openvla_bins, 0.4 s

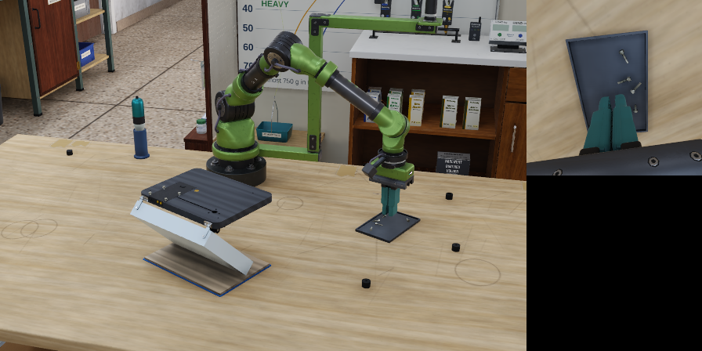R 309 82 1791, 2 91 41, -82 -22 54, 6. Camera 840, -1 -92 -40

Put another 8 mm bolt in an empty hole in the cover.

104 77 99 127 189 137 0
